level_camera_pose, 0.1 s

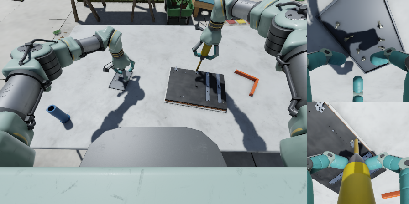R 262 472 564, 1 100 -1, 99 -1 12, 28, tips 0 -25 131, 18 10 132, -17 10 133. L -156 575 531, 8 99 7, -96 6 28, 43, tips 0 30 133, 26 -15 133, -26 -15 133. Base. Head 0 59. Camera 1368, 0 86 52, 100 0 0
R566618391501600499599499512028t500500500i500500500m500500500 L461644383508599507404506528043t500500500i500500500m500500500 B500500500 E500500

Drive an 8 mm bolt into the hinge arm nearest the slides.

R566618390502600498599498512013t501521487i474483475m523488481 L461644383508599507404506528044
